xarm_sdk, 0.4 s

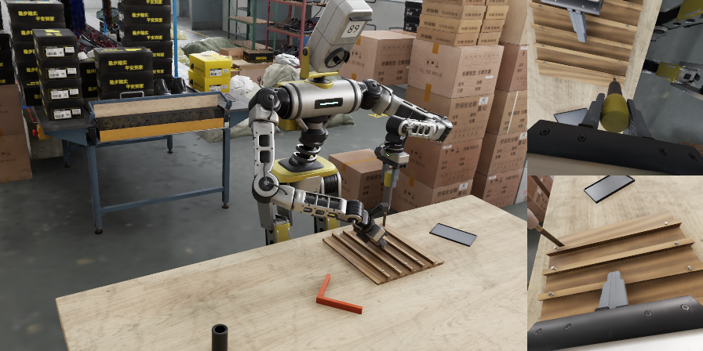R 400 68 37, -1 70 -71, 100 2 0, 0. L 285 167 200, 1 0 -100, -100 2 -1, 36. Base. Camera 1486 -1018 897, -80 45 -39, 47 88 5
right.set_servo_cartesian([400.0, 67.9, 37.0, 179.7, -44.4, 91.2])
right.set_gripper_position(0)
left.set_servo_cartesian([285.2, 166.9, 200.1, -179.7, 0.0, -91.3])
left.set_gripper_position(278)
base.move(0.0, 0.0, 0.0)

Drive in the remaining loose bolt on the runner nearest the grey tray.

right.set_servo_cartesian([400.4, 67.9, 32.2, 179.7, -43.9, 91.1])
right.set_gripper_position(1)
left.set_servo_cartesian([287.4, 173.4, 218.9, -180.3, -0.1, -91.2])
left.set_gripper_position(1)
base.move(0.0, 0.1, 0.0)
